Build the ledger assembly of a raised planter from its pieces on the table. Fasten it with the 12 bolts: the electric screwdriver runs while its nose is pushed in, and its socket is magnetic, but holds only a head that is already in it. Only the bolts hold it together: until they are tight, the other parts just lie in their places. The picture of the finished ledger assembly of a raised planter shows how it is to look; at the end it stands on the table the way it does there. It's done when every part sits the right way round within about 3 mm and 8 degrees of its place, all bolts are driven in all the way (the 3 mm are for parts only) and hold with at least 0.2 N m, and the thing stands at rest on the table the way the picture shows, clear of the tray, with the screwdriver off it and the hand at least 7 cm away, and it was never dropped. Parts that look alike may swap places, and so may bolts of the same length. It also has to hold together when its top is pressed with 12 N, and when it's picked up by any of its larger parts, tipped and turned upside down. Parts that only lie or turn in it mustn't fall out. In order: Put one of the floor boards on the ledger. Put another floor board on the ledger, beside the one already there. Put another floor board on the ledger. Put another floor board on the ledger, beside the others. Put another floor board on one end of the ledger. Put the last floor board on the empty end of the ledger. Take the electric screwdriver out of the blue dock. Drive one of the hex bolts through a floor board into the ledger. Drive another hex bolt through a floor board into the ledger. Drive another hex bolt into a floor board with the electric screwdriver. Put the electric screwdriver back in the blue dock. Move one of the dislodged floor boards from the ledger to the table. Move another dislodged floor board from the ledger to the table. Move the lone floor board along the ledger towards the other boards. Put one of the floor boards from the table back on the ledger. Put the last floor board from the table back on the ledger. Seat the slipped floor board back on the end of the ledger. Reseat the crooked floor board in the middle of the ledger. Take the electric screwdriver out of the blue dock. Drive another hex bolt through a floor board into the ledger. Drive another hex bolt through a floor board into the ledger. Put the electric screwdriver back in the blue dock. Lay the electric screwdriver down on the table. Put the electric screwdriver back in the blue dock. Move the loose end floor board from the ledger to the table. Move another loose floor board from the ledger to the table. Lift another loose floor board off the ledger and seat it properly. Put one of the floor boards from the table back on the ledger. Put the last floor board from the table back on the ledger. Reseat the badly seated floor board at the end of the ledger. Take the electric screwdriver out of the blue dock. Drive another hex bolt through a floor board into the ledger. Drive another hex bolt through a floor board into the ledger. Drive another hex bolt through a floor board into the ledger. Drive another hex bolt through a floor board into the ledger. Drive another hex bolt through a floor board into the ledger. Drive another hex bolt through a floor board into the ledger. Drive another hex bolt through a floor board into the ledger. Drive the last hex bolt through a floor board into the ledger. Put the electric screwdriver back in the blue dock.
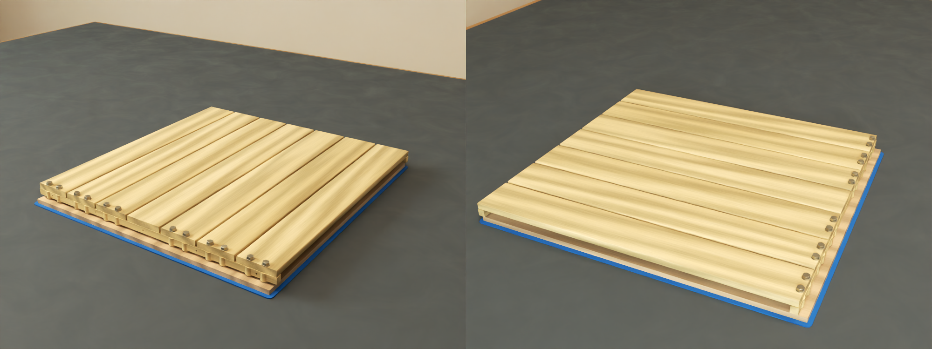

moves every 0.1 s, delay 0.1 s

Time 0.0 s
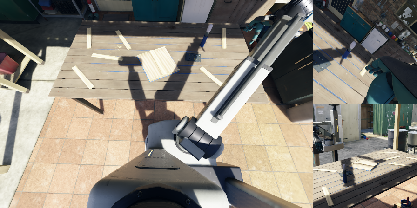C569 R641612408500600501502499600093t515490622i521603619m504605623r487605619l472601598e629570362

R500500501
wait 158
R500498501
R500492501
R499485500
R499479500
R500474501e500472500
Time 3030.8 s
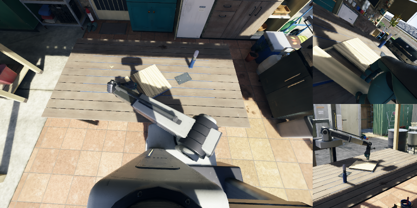C569 R444711374512599511582484555029t515525622i523569623m506569623r492528565l483531557e437658336

R493501494494502508500
R493501494493502507500
R493502494493502508500
R493502495494502508500
R493502496495502507500
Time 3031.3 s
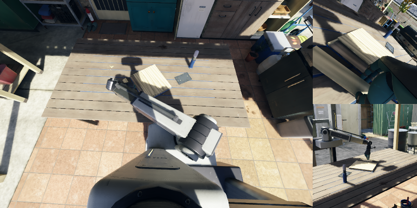C569 R439712370497600499585503552029t515525622i523569623m506569623r492528565l483531557e438654338

R496506498497501504500
R499509500
R501507501499500501500
hold
hold
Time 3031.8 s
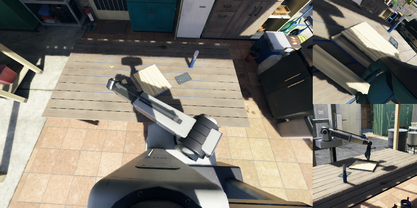C569 R438715369493600496586508551029t515525622i523569623m506569623r492528565l483531557e439655339

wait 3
R501500502
R500501502t500513496
R500502501
R501503500
Rm500493498
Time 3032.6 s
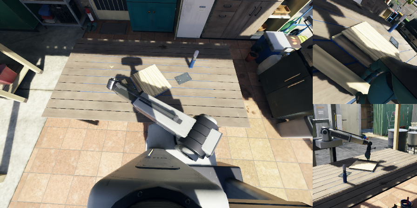C569 R438716369493600496586508551029t514525622i523569623m506569623r492528565l483531557e438656339

R502502501
R502502501t501512496
R501502501
R501502501
R501499501
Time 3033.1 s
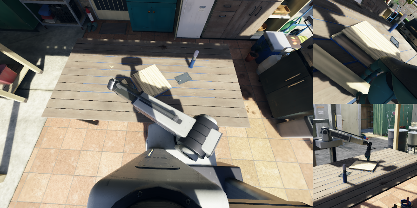C569 R438717369493600496586508551029t514525621i523569623m507569623r492528565l483531557e439657340

hold
hold
Rt502513497
hold
hold
R500500501t501511497m499494498
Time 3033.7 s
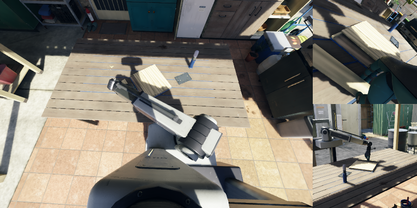C569 R438717369493600496586508551029t515525622i523569623m507569623r492528565l483531557e439657340

Rt500504499i500499500m500497499r500500499
R501500501t500499500i500501500m500501500r500499500l499500500
Rr499500500l500500499
Rt500499500i500501500m500501500r500500499l501500500
Rt500498500i500501500m500501500r500501500l501500500
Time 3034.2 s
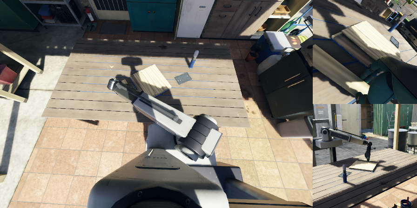C569 R438717369493600496586508551031t515525622i523570623m507571623r492528565l483531556e439657340

Rt500496500i500503500m500503500
Rt500492500i500506500m500507500r500500503l500500502
Rt500489500i500509500m500509499r500500503l499500509
Rt500493500r499502509l499500506
Rt500497500l499501509
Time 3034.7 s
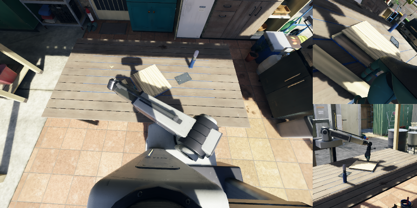C569 R438717369493600496586508551049t514515622i523579623m507579623r492529570l482531562e439657340

Rr499502506l500501505
Rr500501504l500501506
Rr500501503l500501502
Rt501500500l500501502
Rl500501502
Rl500500503
R501495501l500500501
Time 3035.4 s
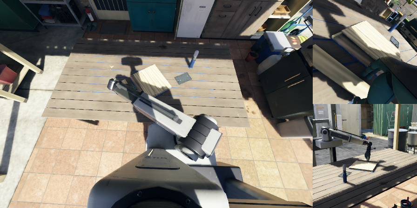C569 R438717369493600496586508551050t515515622i523580623m507581623r491531578l482532570e439657340

R501490501l500500501
R501487501
R501485500
R500483501
R500484502
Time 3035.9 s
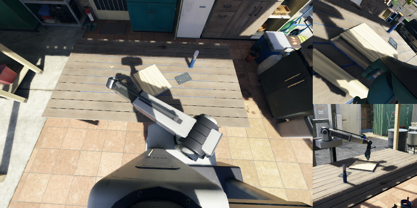C569 R438711369493600496586508551050t515515622i523580623m507581623r491531578l482532570e439651339

R501489502
hold
hold
R500500501
hold
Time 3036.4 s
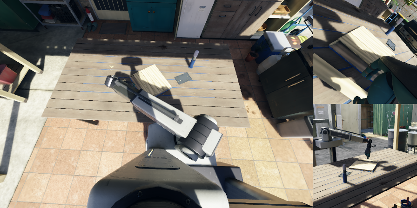C569 R438707370493600496586508551050t515515622i523580623m507581623r491531578l482532570e439649340

Rt500499500i500502500m499498500
Rt499493502i498509500m499487496
Rt499484502i495517498m498474487
Rt500479500i495519496m499465476
Rt500482499i494514496m501472475
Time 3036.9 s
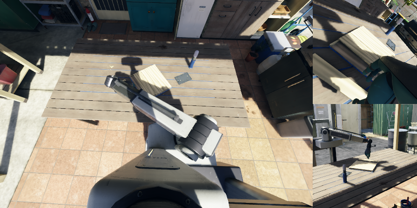C569 R438707370493600496586508551058t514504624i520593622m505561615r491531578l482532570e439649340

Rt501489498m501482478
hold
Rm500496493
Rt500501500m500498496
Rt500504500i500497501
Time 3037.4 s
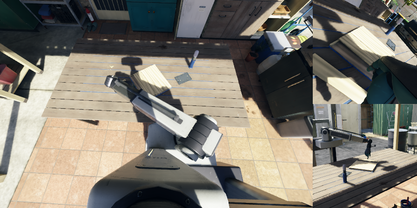C569 R438707370493600496586508551065t515490622i515603619m506537588r491531578l482532570e439649340

Rt500507500i500493502
Rt500510500i500491503
Rt500510500i500490502
Rt500510496i500491497
Rt500511489i500491492
